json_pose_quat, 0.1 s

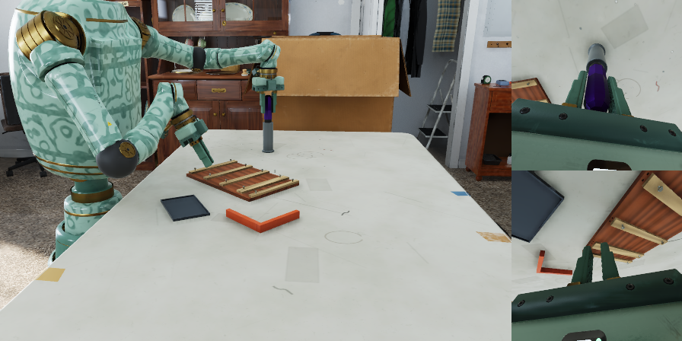R 380 -33 95, 48 0 -88, -1 100 0, 14. L 501 442 162, 0 0 -100, 90 44 0, 31. Base. Camera 684 -1241 458, -13 94 -30, 99 13 -1
{"right": {"position": [0.380, -0.033, 0.095], "rotation": [0.248, -0.005, 0.969, 0.000], "gripper": 0.014}, "left": {"position": [0.501, 0.442, 0.162], "rotation": [0.000, -0.531, -0.847, 0.000], "gripper": 0.031}, "base": [0.000, 0.000, 0.000]}

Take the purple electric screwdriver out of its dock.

{"left": {"position": [0.501, 0.442, 0.160], "rotation": [0.000, -0.528, -0.849, 0.000], "gripper": 0.000}}
